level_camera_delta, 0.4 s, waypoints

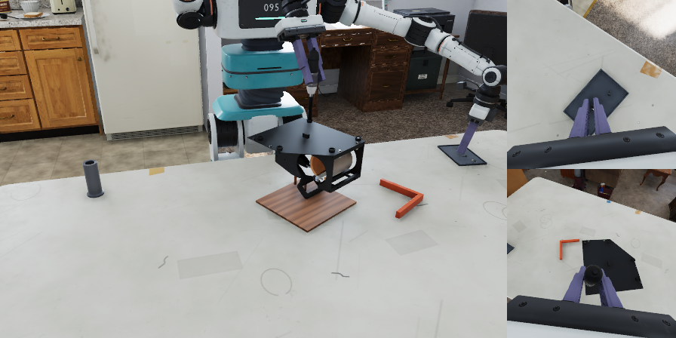R 165 339 1162, 27 84 -48, -87 0 -48, 30. L 699 629 1332, -14 98 10, 55 0 83, 11. Base. Camera 659, 0 47 88, 100 0 0

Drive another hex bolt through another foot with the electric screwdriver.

R500500500501500499471 L500500500500498500500 B500500500
